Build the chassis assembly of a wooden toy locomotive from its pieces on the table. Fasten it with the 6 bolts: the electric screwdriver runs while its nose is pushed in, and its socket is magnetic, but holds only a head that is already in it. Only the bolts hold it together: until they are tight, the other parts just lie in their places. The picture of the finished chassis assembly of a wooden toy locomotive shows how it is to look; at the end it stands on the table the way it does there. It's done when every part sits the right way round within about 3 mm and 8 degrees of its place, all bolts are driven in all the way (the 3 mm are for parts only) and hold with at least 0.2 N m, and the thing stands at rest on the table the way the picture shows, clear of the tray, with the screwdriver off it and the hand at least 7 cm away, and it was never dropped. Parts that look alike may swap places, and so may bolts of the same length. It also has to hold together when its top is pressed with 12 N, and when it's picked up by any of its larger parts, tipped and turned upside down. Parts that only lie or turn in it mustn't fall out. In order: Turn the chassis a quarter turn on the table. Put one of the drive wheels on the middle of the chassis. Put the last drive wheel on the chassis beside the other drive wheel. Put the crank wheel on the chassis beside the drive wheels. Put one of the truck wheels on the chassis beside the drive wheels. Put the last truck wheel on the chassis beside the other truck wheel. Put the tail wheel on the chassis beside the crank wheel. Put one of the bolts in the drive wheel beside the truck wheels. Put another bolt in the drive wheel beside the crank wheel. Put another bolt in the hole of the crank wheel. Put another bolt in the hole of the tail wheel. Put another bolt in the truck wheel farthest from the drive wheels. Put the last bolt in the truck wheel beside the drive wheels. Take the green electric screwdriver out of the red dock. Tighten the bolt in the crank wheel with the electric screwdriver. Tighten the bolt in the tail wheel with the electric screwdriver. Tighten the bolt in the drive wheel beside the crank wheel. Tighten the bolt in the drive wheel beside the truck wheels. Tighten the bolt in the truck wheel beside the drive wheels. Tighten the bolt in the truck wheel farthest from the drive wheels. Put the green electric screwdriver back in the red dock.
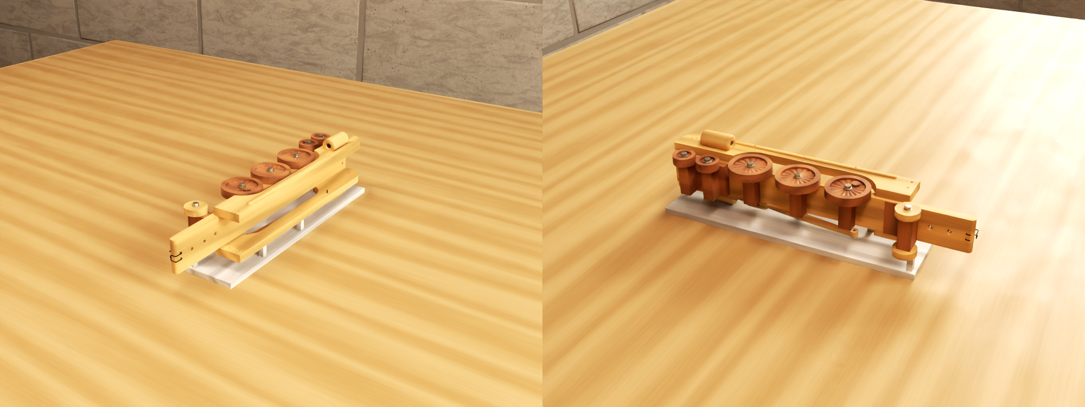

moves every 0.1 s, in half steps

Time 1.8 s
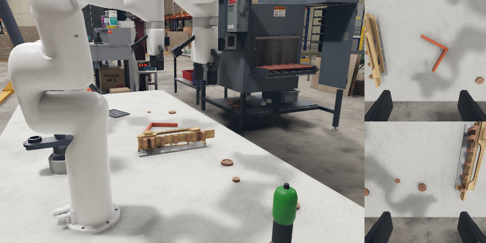C517 R519542482500600500465500594089e454473398 L474543572500600500465500594089e368476580

hold
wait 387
L506506495
L517512488500500500490
L532526474
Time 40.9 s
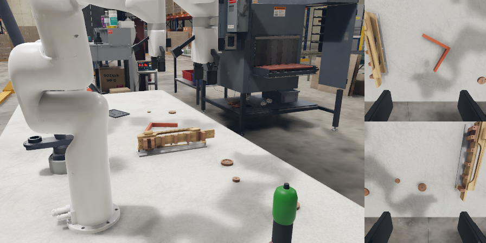C517 R519542482500600500465500594089e454473398 L476544571500600500465500594089e369476579

L546534465500500500481
L560548453
L572550446500500497480
L573556442
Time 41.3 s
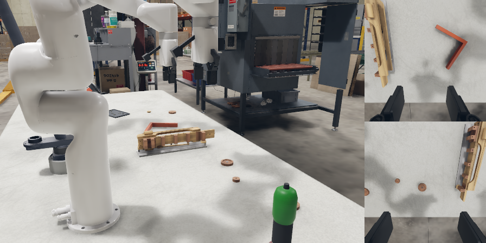C517 R519542482500600500465500593089e454473398 L489554560499600500465500594059e383472573

L574556440500502500490
L577556440
L577554440500502497488
L579554441
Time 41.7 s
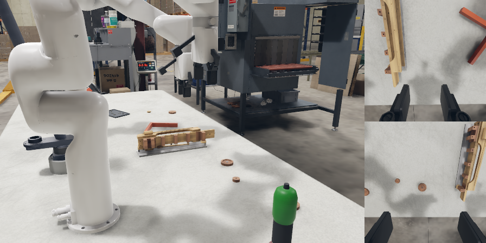C517 R519542482500600500465500594089e454473398 L503564550499600500466499594045e402473561

L579554441500500497487
L573554445
L572554446498500499490
L561550451498502499500
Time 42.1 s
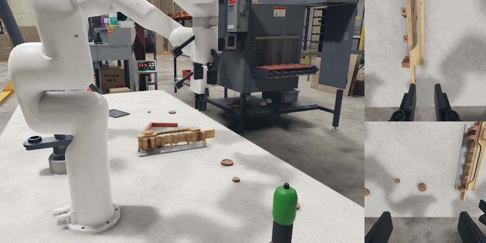C517 R519542482500600500465500594089e454473398 L520577536499600500466500594026e419480550

L546546465
L531540478
L518534489
L508524496
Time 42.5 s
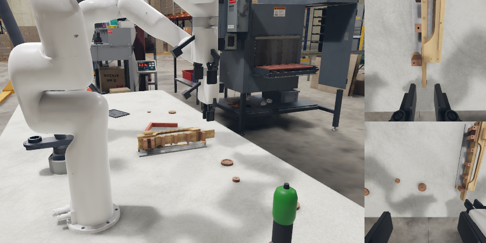C517 R519542482500600500465500594089e454473398 L526585532499600500466500594026e427486545

L501516498
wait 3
L500500500
hold
hold
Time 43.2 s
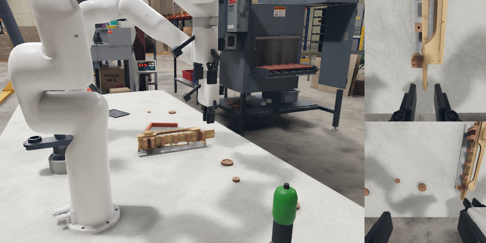C517 R519542482500600500465500594089e454473398 L526586532500600500466500594026e428486545

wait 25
L500502500
L500506500
L500514500
L500522500
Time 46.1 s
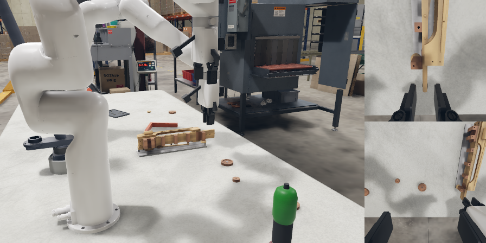C517 R519542482500600500465500594089e454473398 L526588532500600500466500594026e428486545

L501528498
L501530498501500498500
L500532500501500498492
L500528500
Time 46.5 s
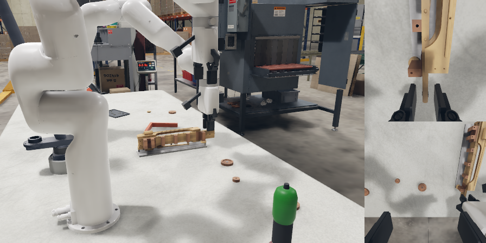C517 R519542482500600500465500594089e454473398 L526595532500600500466500594025e430488544

L500520500500500500500
L500514500
L500508500
L500504500
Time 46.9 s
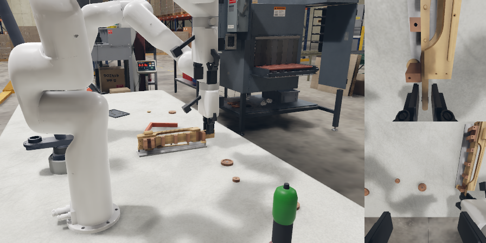C517 R519542482500600500465500594089e454473398 L526597532500600500466500594018e432489544

hold
hold
hold
Le508496533
hold
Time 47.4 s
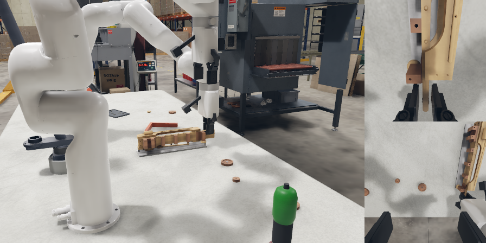C517 R519542482500600500465500594089e454473398 L526598531500600500466500594018e432489546

L502498504500500500482
hold
hold
hold
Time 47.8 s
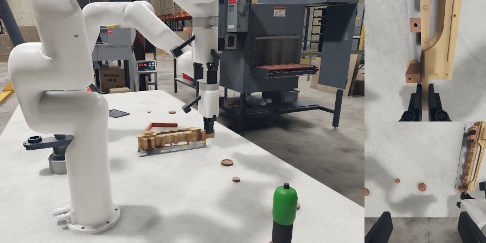C517 R519542482500600500465500594089e454473398 L526597532500600500466500594008e433489548

hold
hold
hold
hold
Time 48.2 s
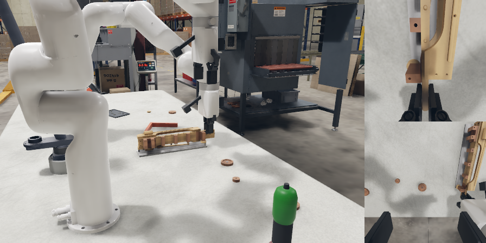C517 R519542482500600500465500594089e454473398 L526597532500600500466500594008e433489548

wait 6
L499500502500498500500
L498500506500494500500
L494500515500484500500
L489500524500476500500
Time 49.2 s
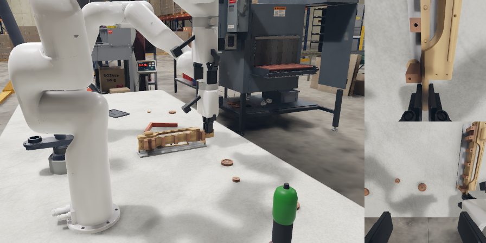C517 R519542482500600500465500594089e454473398 L525597534500600500460500591008e432488548

L483500530500470500500
L479500535500464500500
L477500535500460500500
L474502535500460500500
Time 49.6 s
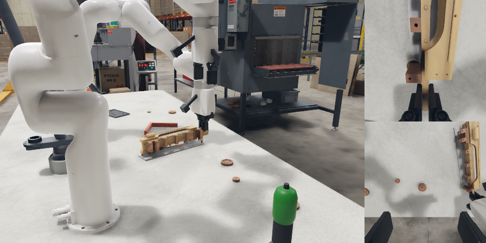C517 R519542482500600500465500594089e454473398 L521597541500600500438500578008e429486550

L471502533500460500500
L467500531500460500500
L467500528500460500500
L467502525500462500500
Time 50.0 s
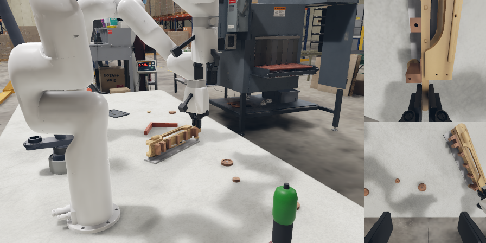C517 R519542482500600500465500594089e454473398 L514597547501600500418500557008e424482551

L463502523499460502500
L460502520500460503500
L458502516500462503500
L456502515499462502500
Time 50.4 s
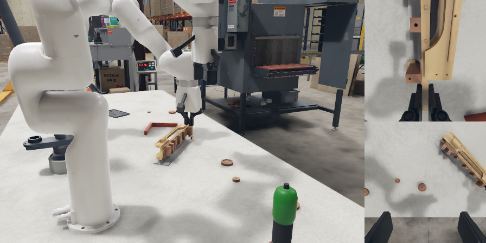C517 R519542482500600500465500594089e454473398 L506597551500600500405500532008e419479553

L458502513499462502500
L456502509499462502500
L455502504499462502500
L454502501499462502500
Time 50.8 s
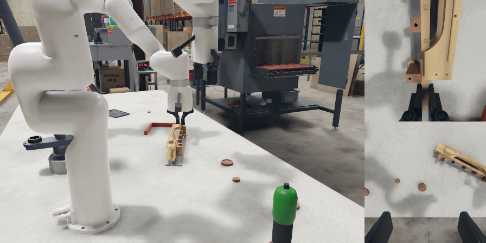C517 R519542482500600500465500594089e454473398 L497597553500600501400500503008e412476556

L456502499499462502500
L455502497499462502500
L458502493499464502500
L463502493499468502500
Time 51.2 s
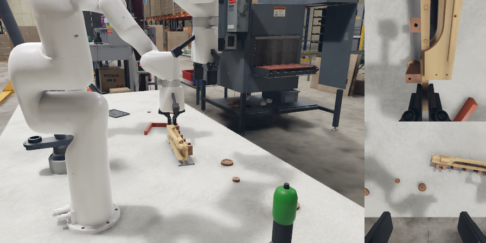C517 R519542482500600500465500594089e454473398 L490597552500600501402500479008e406474559

L473502493499476502500
L480502493499484502500
L489502494499492502500
hold
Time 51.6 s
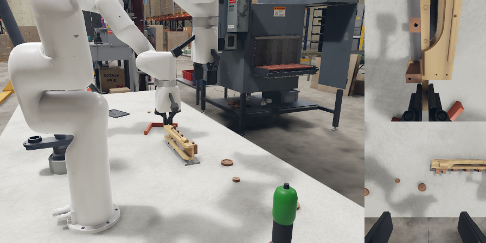C517 R519542482500600500465500594089e454473398 L485597551500600500406500466008e403473561

hold
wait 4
L498502499498502499514
hold
hold
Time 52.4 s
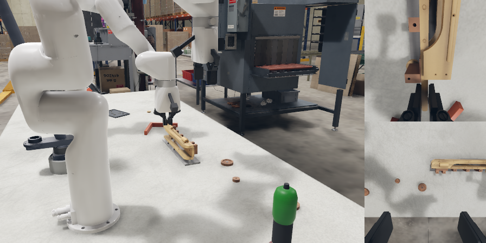C517 R519542482500600500465500594089e454473398 L485598551500600500406500466014e402473561

L501500498
L506496499500500500500
hold
L500498500
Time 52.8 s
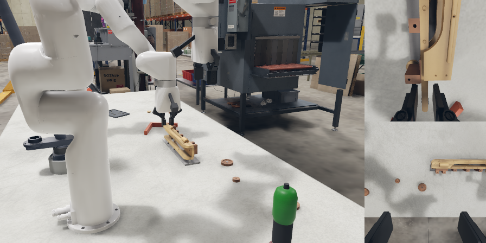C517 R519542482500600500465500594089e454473398 L485598551500600500406500466022e403473561

L500492500
L502482501
L503470500
L500462500
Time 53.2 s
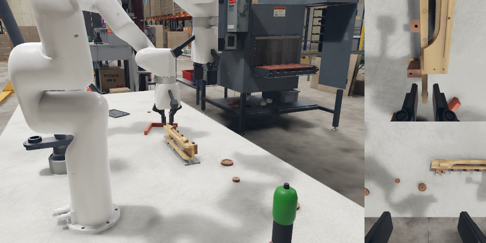C517 R519542482500600500465500594089e454473398 L485594551500600500406500466022e400473562

L501460498
L500464500
L500476500
L500486503
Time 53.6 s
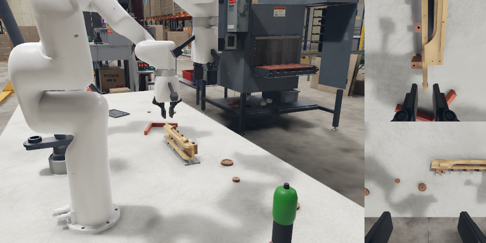C517 R519542482500600500465500594089e454473398 L485587551500600500406500466022e395472565

hold
hold
hold
hold
Le499500492
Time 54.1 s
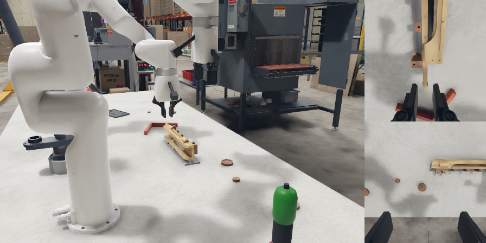C517 R519542482500600500465500594089e454473398 L485586551500600500406500466022e395472565

hold
hold
hold
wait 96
R500500500500502500500 L500496500500498500500
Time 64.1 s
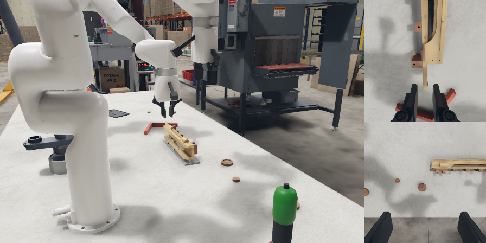C517 R519542482500600500465500594089e454473398 L485586551500600500406500466022e395472564

R500504500500510500500 L501490506502492501500
R503508500497520500500 L501478516503482500500
R504514501496536499500 L502464531506468499500
R506516502496550499500 L501454546508454499507
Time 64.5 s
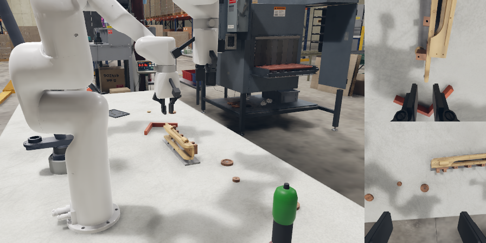C517 R519543482500600499474501597089e453473400 L485583554500600501409501458022e392472565

R508520499493560500500 L502448561511442498500
R508522499493566500500 L502450574511434498500
R509522502492570497500 L501456586512430497500
R512522501494570495495 L498470593514432495507
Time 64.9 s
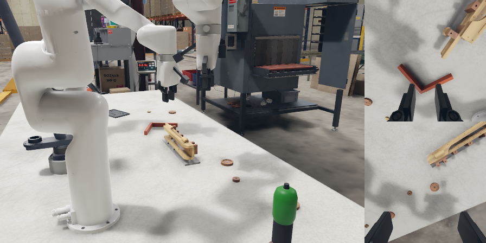C517 R521548482499600493526507596089e453472406 L486572569499600510440507420029e387472567

R509522504494568495500 L500480600515432494500
R510524500494568495500 L503488604516430492500
R510524500492568494505 L499494602514432491500
R509522502492568494500 L498496600514434488508
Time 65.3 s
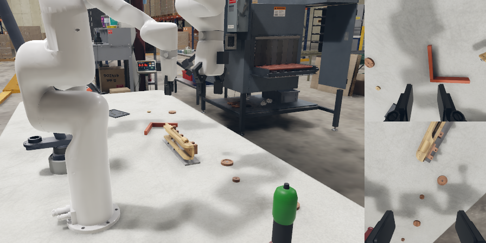C517 R523553483498599489569509572083e454472411 L486569590498598519487518403036e388472567

R509522502492568491500 L499498602515432486500
R510522500492568491500 L499502599515434486500
R507522500492568491500 L499500599515434484500
R509520502491568488496 L501500596516436482507
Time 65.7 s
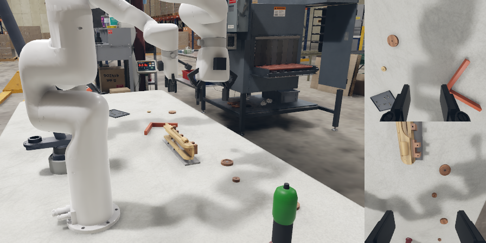C517 R525557483497599484594508534083e455473417 L486569609496596526531526409044e392472567

R510520503492568487500 L501502596517434480500
R509524502491568488500 L499510599515434479500
R512522501492568487500 L500516600516436475500
R509522502491566486500 L502528594516436475508
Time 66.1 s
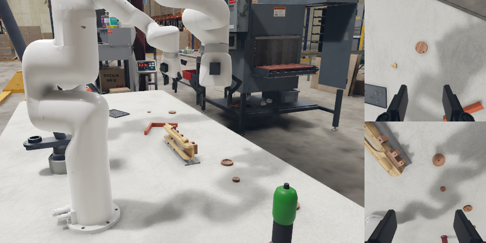C517 R527562483497598479598499479079e457474423 L486570633496593536577526442051e400473569

R507524500491566486500 L502542584516438475500
R507524500491566486500 L504554575517440473508
R508524499490566483500e502508531 L502566568517440473500
R509524502490568483495 L503572557516444472500
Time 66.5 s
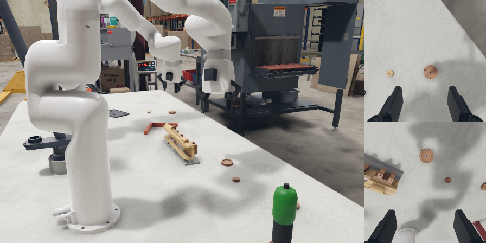C517 R529567483496596474576486436079e458475429 L486581649494589544598514485064e412476573

R508522503492568481500 L502572541512456477500e565528506
R510522500490568480500 L501564526509468482500
R508522499490564480505 L503550510506484489500
R508524499490566480500 L501536506505492494500
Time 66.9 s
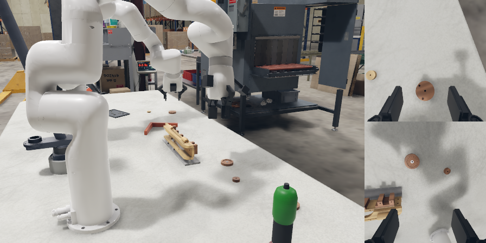C517 R530572484495595469534473410074e459477435 L487594656494587549599501511064e423482574

R510522500490564480500 L500524500
R509524502488564479500 L501512498
R508524503489564477500 L500506500
R508522499491564476495e497518535
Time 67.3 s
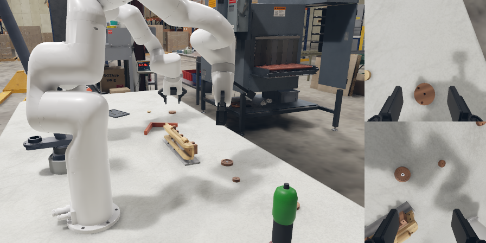C517 R532577484494593465484464408074e459481442 L487597656494587550599500512064e426483574

R508522499489564474500
R508524503489564474500
R510522500489564474500
R510522500487564473495
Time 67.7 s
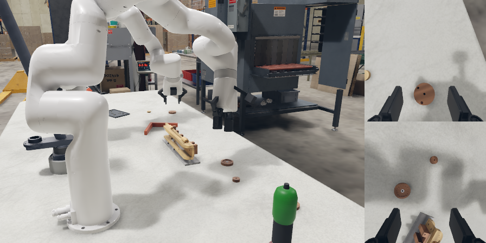C517 R534581483493591460439465429069e459485449 L487597656494587550599500512064e426483574

R510522503489562472500
R510522503489562472500
R511524498488564469500
R507524500488560469500
